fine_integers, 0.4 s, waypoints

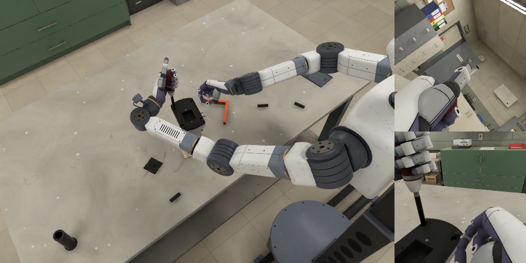R 610 231 215, 14 65 -75, 99 -2 16, 0, tips 18 41 106, 19 52 107, 6 44 68, -10 42 60, -21 40 55. L 641 278 374, -35 -92 17, -93 33 -16, 0, tips 69 -93 79, 22 -38 76, 5 -34 70, -11 -30 63, -29 -43 73. Base. Camera -72 686 1165, 49 -30 -81, -59 -80 -6
61013,23101,21480,-18255,-19019,-8452,0,1758,4147,10584,1910,5249,10712,596,4378,6772,-968,4178,6004,-2090,4041,5467,64086,27827,37361,7452,-12981,11254,0,6925,-9313,7886,2155,-3836,7586,507,-3384,6982,-1093,-2963,6292,-2859,-4264,7300,0,0,0

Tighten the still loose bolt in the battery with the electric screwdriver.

61093,23148,21413,-18258,-19019,-8439,0,1749,4213,10559,1918,5201,10640,587,4386,6795,-970,4169,5936,-2059,4044,5484,64171,27908,40634,7465,-12814,11235,0,6358,-9592,7960,2159,-3860,7248,542,-3625,6383,-1188,-3187,5834,-2868,-4280,7152,0,-3,0
